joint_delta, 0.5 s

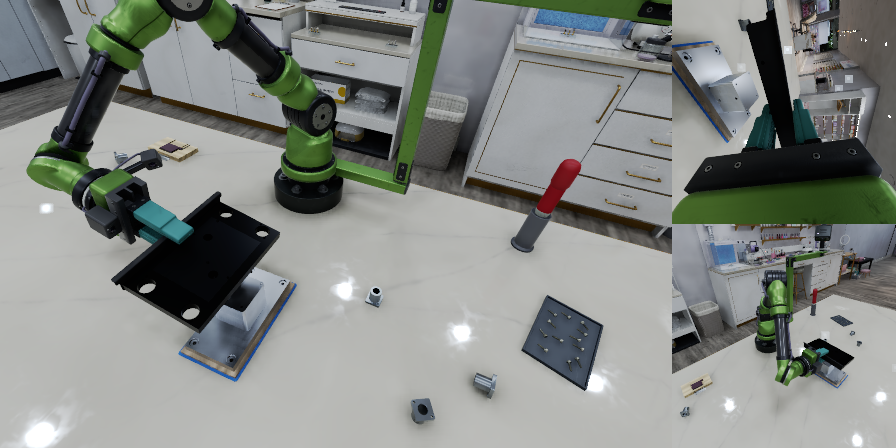R joints 25 40 -8 101 17 125 -101, 379 -16 162, 3 97 -24, 4 24 97, 27. Camera 607 294 500, -70 -25 -67, -38 92 6

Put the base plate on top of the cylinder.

R554644589489492524379490
